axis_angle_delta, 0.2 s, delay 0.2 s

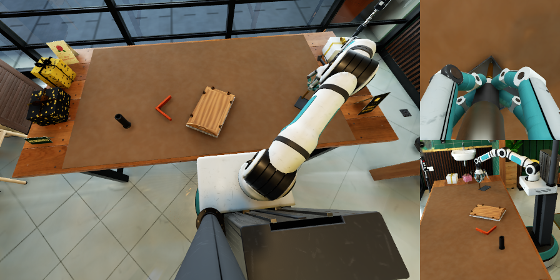R 573 -489 115, 3 7 -100, -69 -72 -7, 20, tips 0 -22 143, 17 -6 141, 9 12 140, -10 13 141, -19 -7 143. Base. Camera 0 178 837, 38 -4 -93, -10 -100 0

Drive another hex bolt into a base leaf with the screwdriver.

position: 0.8 0.1 0.0; rotation: 0.03 0.05 1.00 1.9; gripper: 0.5; thumb: -0.1 2.0 -1.2; index: -2.3 0.6 -1.6; middle: -1.2 -1.7 -1.4; ring: 1.0 -1.7 -1.2; little: 2.5 0.5 -1.7
base: 0.0 0.0 0.0
